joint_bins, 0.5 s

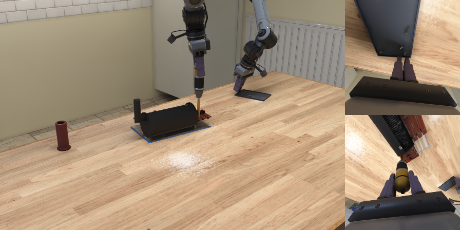R joints 74 43 -114 106 -52 -21 90, 389 -191 233, 6 10 -99, -84 54 0, 35. L joints 19 33 -65 71 -66 -33 -63, 217 224 32, -34 -4 -94, 13 -99 0, 8. Torso joints 663. Base. Camera 1435 -1183 647, -71 59 -38, 64 77 -1

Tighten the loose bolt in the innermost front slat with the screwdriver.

135 125 118 124 133 140 78 0 128 127 128 127 129 128 127 24 129 128 128 128
